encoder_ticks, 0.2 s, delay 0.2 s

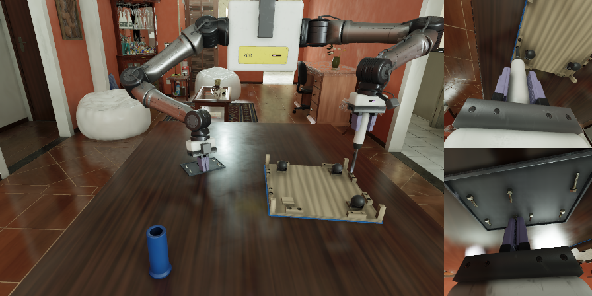R joints 40 52 -77 112 -135 65 -147, 415 -233 19, 19 11 -97, -51 86 0, 2. L joints 92 57 -111 115 82 -71 -121, 461 283 196, 3 -1 -100, 0 -100 1, 30. Torso joints 376. Base. Camera 1295 -159 466, -92 -1 -39, -1 100 1
2501,2643,1174,3321,507,2790,370,2,3095,2697,788,3355,2976,1239,671,30,376,0,0,2048

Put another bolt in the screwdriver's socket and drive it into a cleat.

2501,2643,1174,3320,507,2790,370,0,3092,2696,788,3351,2975,1241,669,1,376,0,0,2048
